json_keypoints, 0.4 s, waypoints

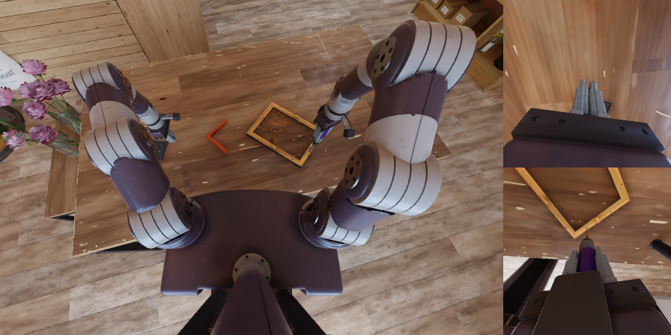R 398 -261 210, 0 1 -100, 50 -86 -1, 31. L 460 363 63, -1 -13 -99, -100 0 1, 6. Base. Head 0 68. Camera 0 0 850, 37 0 -93, 0 -100 0
{"right": {"points": [397.5, -262.4, 330.4, 385.2, -238.8, 210.5, 411.0, -283.3, 210.2]}, "left": {"points": [460.8, 378.2, 182.0, 447.1, 362.9, 63.1, 473.1, 362.9, 62.9]}, "base": [0.0, 0.0, 0.000], "head": [-0.001, 1.185]}

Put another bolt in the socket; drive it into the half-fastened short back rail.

{"right": {"points": [397.4, -261.8, 331.5, 392.9, -251.7, 211.6, 403.1, -269.3, 211.5]}, "left": {"points": [467.0, 506.6, 168.6, 452.8, 511.4, 48.7, 480.8, 511.4, 48.7]}, "base": [0.0, 0.1, 0.000]}
